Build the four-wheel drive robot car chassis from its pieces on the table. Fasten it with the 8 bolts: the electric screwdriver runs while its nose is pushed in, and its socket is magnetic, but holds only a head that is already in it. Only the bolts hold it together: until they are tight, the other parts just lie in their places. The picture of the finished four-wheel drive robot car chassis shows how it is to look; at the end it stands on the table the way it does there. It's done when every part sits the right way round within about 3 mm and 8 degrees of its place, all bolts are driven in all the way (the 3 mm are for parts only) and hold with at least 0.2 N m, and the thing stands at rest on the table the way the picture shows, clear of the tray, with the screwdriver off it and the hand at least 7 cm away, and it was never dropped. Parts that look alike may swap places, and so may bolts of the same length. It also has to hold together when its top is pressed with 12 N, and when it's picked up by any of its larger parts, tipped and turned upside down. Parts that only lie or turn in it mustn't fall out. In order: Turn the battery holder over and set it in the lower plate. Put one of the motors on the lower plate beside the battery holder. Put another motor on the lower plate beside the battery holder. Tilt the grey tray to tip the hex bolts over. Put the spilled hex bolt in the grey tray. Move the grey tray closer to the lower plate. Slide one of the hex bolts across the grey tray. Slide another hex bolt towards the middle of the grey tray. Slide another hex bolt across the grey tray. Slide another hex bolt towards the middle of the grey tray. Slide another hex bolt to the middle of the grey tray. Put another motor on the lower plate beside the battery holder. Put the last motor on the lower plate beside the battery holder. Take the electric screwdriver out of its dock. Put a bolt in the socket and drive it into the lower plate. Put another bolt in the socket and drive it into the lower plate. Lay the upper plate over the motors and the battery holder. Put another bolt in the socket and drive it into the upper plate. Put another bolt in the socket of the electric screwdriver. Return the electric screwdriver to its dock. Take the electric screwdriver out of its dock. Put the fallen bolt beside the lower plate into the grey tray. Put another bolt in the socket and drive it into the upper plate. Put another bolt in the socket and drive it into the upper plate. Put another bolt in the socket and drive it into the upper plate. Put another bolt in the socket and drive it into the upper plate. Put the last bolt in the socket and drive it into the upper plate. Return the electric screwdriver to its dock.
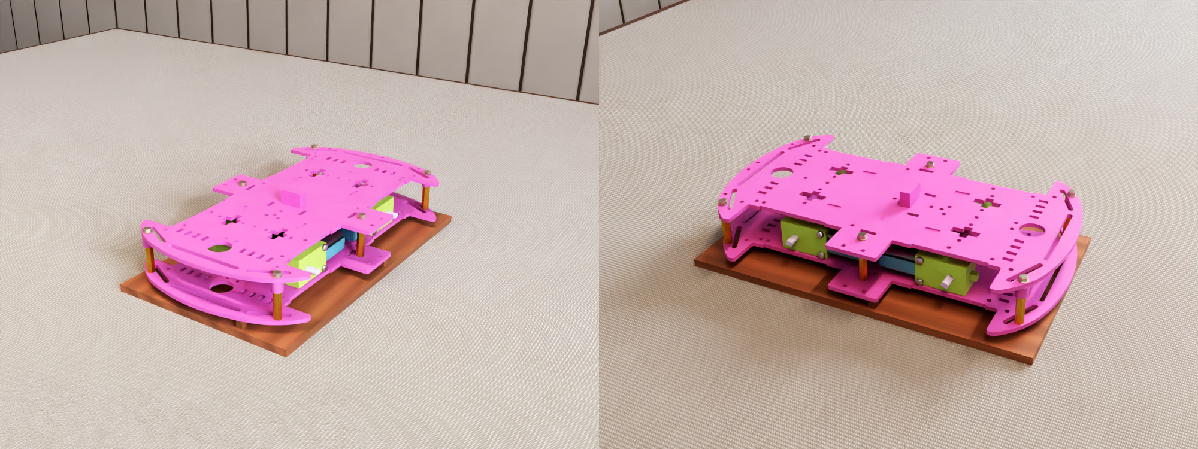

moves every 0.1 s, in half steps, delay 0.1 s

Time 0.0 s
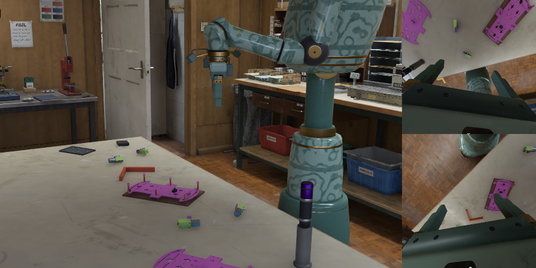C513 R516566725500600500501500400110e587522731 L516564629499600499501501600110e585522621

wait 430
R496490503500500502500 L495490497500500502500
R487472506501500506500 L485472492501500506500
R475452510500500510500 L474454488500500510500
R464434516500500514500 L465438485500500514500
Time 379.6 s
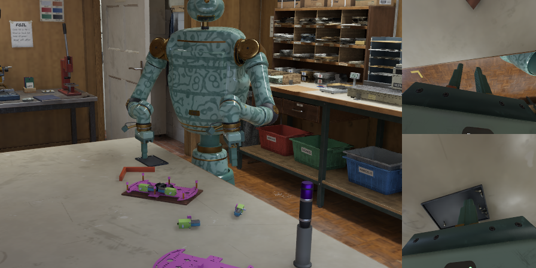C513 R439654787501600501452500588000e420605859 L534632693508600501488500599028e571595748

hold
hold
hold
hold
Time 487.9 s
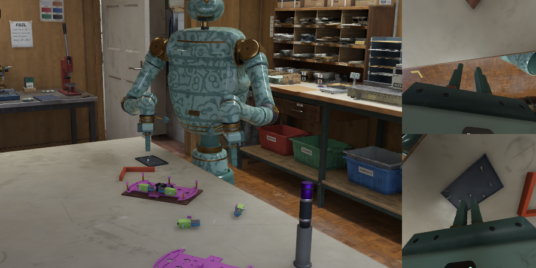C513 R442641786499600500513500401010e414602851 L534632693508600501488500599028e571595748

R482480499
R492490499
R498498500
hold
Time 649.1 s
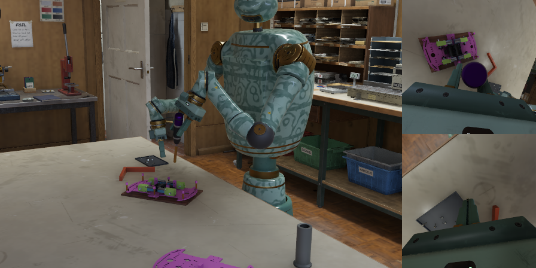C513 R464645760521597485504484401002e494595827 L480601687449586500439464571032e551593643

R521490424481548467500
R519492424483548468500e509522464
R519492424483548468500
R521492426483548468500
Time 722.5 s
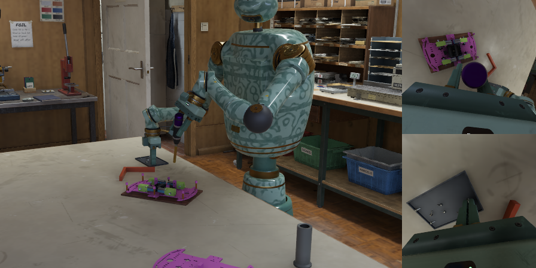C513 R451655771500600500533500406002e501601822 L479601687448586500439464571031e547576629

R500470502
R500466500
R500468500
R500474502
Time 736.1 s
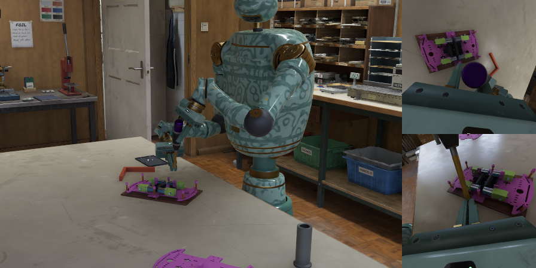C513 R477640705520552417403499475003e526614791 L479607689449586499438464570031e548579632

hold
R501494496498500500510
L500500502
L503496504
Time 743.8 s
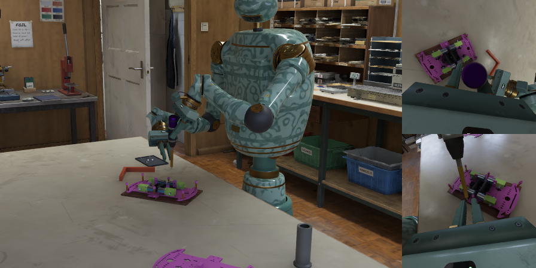C513 R468627704526563427407496463010e507611790 L473603686446584505467473590031e548575629

R435474461531472518500 L465496493479552507500
R429498460533470519500e395440423 L465496493481552507500
R432526464533472519500 L467496493481550507500
R440548467529476518500 L469498493479550507500
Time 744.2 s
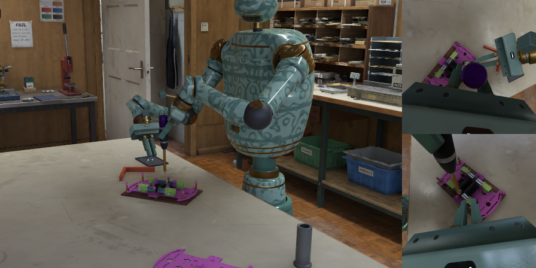C513 R452629694529584455420496441010e484598774 L464603683446583515511490599031e546572628

R449564471524480514500 L469506495479552507500
R458570476520484513500 L475512496485542506500
R464566479516486512500 L487520496492522503500
R476556486512490510500 L498520498496508501500
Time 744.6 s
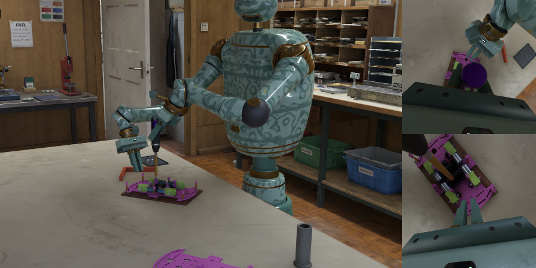C513 R443642689528591470427500431010e477586758 L459607682447583520535499594031e544572628

R489544494505496507500 L502510500
R498532498
R502516500500500502500
hold
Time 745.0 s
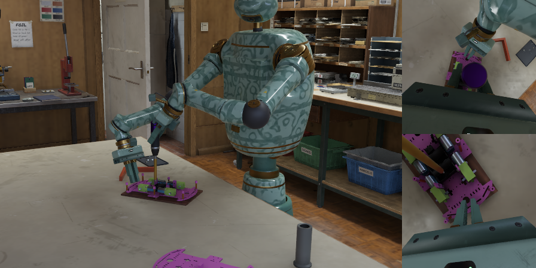C513 R441649689526593474429500430010e476581753 L459608682447583520536500593031e545572629

hold
R502500500
hold
hold
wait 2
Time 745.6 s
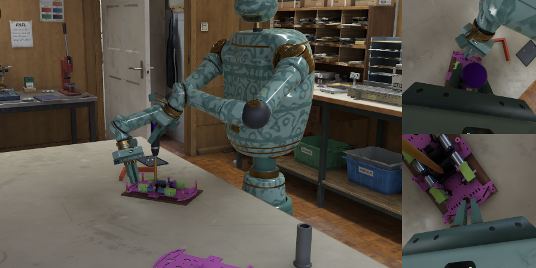C513 R442649688526593474429500430010e477582753 L459608682447583520536500593031e545572629

hold
hold
hold
hold
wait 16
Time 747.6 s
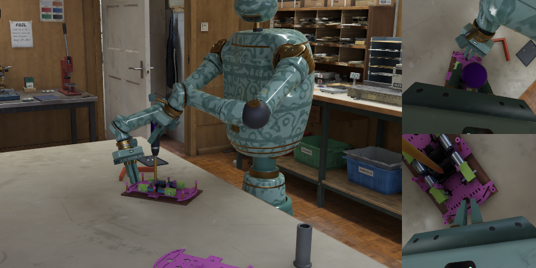C513 R442649688526593474429500430010e477582753 L459608682447583520536500593031e545572629

hold
hold
hold
hold
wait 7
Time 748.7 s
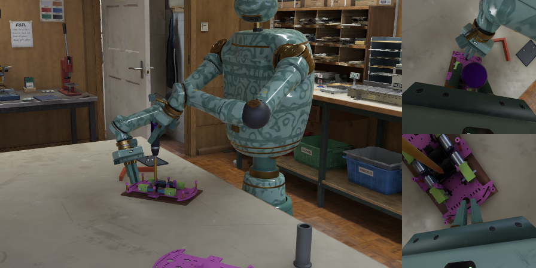C513 R442649688526593474429500430010e477582753 L459608682447583520536500593031e545572629

hold
hold
hold
hold
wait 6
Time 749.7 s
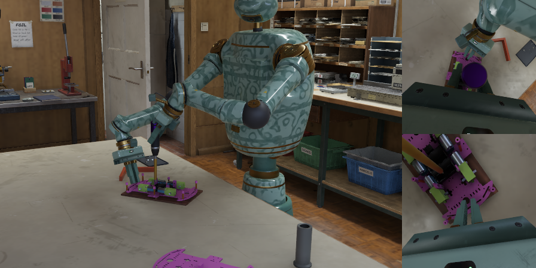C513 R442649688526593474429500430010e477582753 L459608682447583520536500593031e545572629

hold
hold
hold
hold
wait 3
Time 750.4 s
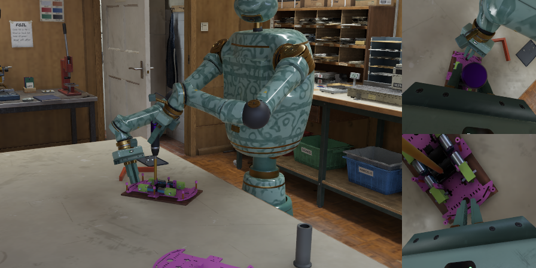C513 R442649688526593474429500430010e477582753 L459608682447583520536500593031e545572629

hold
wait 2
L502498502
R502502500 L502508502
R502506500 L504518501
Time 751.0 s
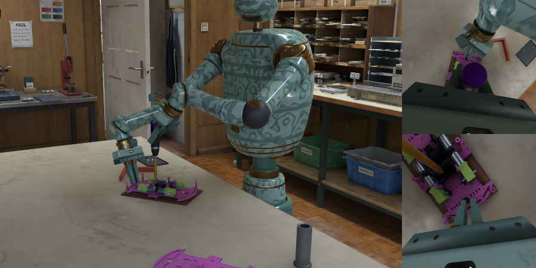C513 R442649688526593474429500430010e477582753 L459608682447583520536500593031e545573629

R502506500 L504520501
R502506500 L502518502
R500506500 L503512504
R500506500 L503506504
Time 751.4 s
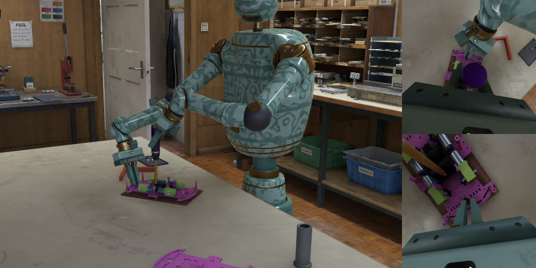C513 R442651688526593474429500430010e477581752 L460613682447583520536500593031e546575630

R502504502 L500500500
hold
hold
hold
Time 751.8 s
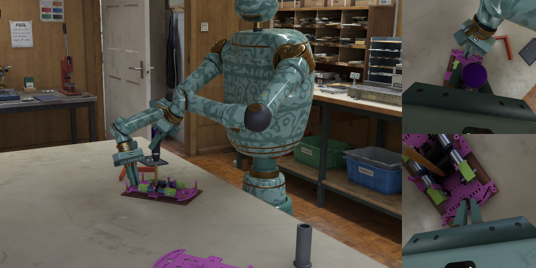C513 R442651688525593474429500430010e477580752 L460614682447583520536500593031e546575630

hold
hold
hold
hold
hold
hold
hold
L500500500
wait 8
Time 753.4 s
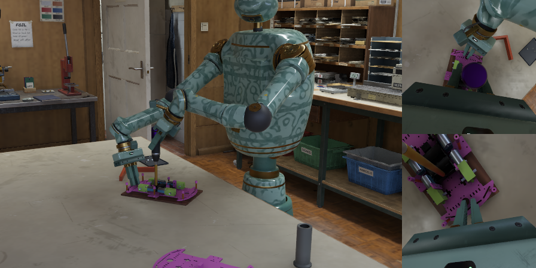C513 R442651688525593473429499430010e477581752 L460614682447583520536500593031e546575630

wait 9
L500502498
hold
L499500496
hold
L499502496
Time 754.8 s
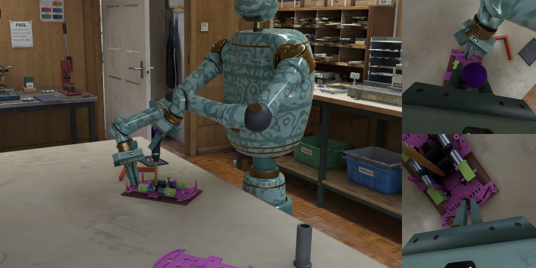C513 R442651688525593473429499430010e477581752 L460614682447583521536499593031e546575630

L499502496
L497502494
hold
L497500496
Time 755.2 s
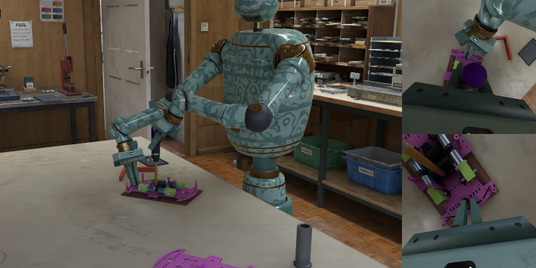C513 R442651688525593473429499430010e477581752 L460614681448583521536498593031e546575629

L500500498
L500500500
hold
L500502502
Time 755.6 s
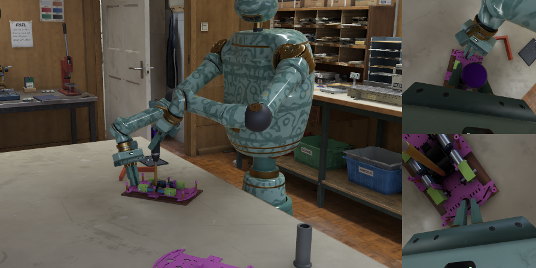C513 R442651688525593473429499430010e477581752 L460614681448583521536499593031e546575629

hold
L500500502
hold
L500500500
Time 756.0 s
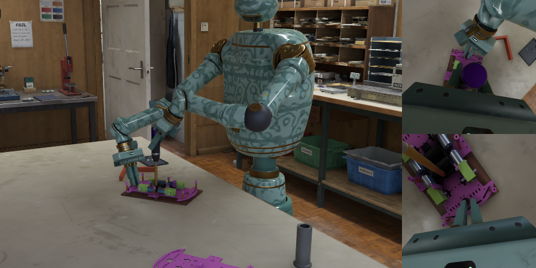C513 R442651688525593473429499430010e477581752 L460614682447583520536500593031e546575630

L502502498
hold
L499500496
hold
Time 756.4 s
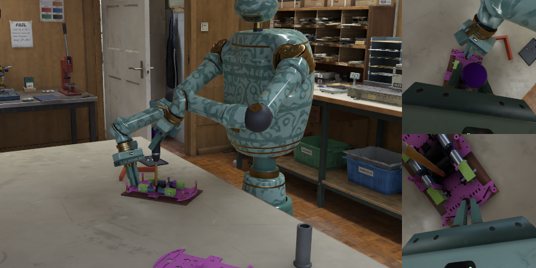C513 R442651688525593473429499430010e477581752 L460614682447582521536499593031e546575629

L499502494
hold
L499500494
L497502496
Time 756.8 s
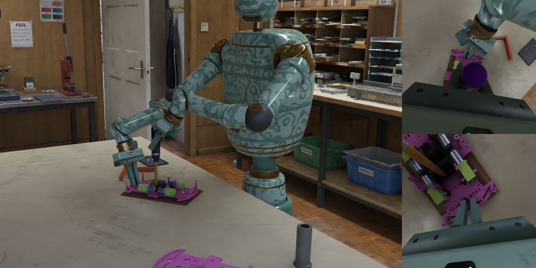C513 R442651688525593473429499430010e477581752 L460614681447582521536499593031e547575629

L498502500
hold
L500500500
hold
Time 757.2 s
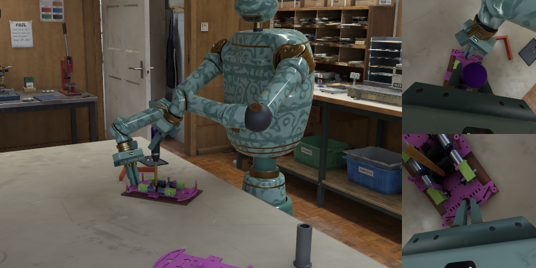C513 R442651688525593473429499430010e477581752 L460614681448583521536499593031e546575629

hold
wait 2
Le501508506
hold
hold
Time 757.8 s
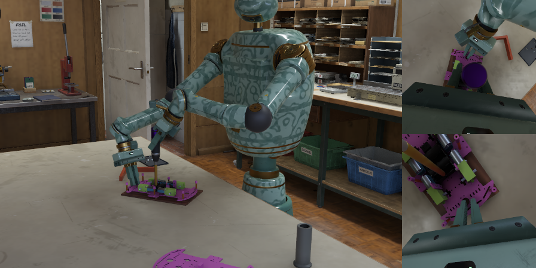C513 R442651688525593473429499430010e477580752 L460614681447583521536499593031e547576630

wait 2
L499502496
hold
L500500498
hold
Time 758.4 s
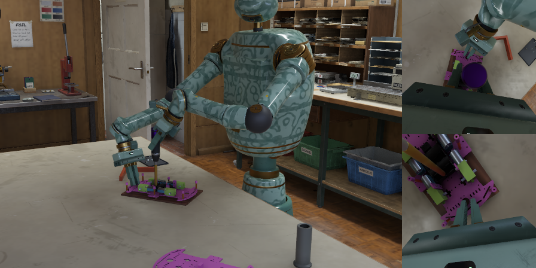C513 R442651688525593473429499430010e477580752 L460614681447582521536499593031e547576630

L500502500
L500502502
hold
L500500502
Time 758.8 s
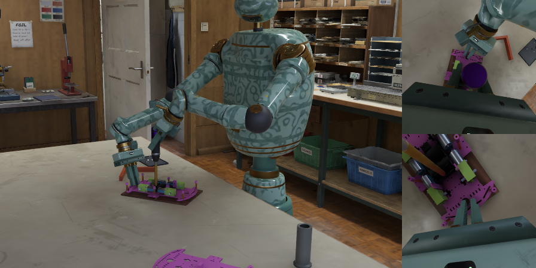C513 R442651688525593473429499430010e477580752 L460614682447583521536499593031e547576630

hold
hold
hold
L498502498
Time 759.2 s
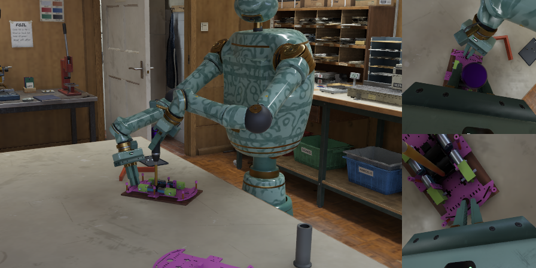C513 R442651688525593473429499430010e477580752 L460614682447583520536500593031e547576630

hold
L499500496
L499500496
L497502496
